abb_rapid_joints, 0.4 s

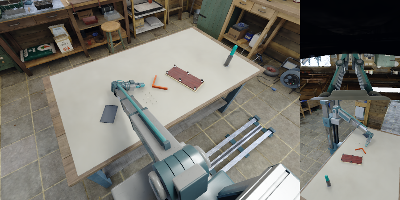R joints 4 67 155 155 -70 -82 -69, 745 -261 31, -7 -93 -37, 100 -7 -1, 6. Torso joints 680. Base. Camera 18 130 902, 51 -33 -79, -54 -84 0
MoveAbsJ [4.0,67.5,155.1,155.0,-69.5,-81.7,-69.1], vmax, fine, tool0;
g_MoveTo 6.0;
Set_torso [680.0];
Set_base [0.0,0.0,0.0];

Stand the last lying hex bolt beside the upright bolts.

MoveAbsJ [4.0,67.8,154.1,154.1,-69.6,-81.8,-69.3], vmax, fine, tool0;
g_MoveTo 0.2;
Set_base [0.0,0.1,0.0];
